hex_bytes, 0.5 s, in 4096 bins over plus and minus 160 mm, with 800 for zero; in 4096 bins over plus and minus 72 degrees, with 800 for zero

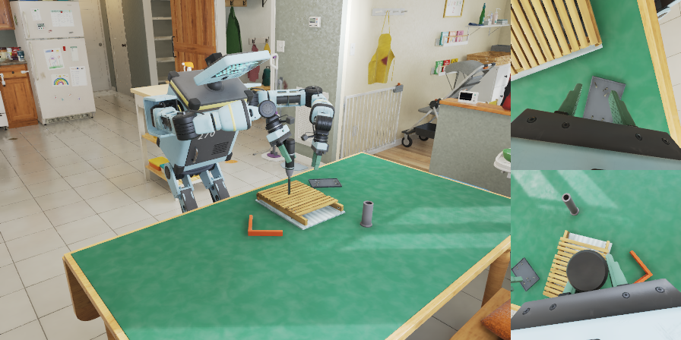R 135 537 1460, 46 86 -23, -45 0 -89, 36. L 283 697 1780, -15 98 -12, -8 11 99, 50. Base. Camera 804, 0 37 93, 100 0 0

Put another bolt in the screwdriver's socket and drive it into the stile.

800800800800800800C29627AB5A867637238B38CA800800800
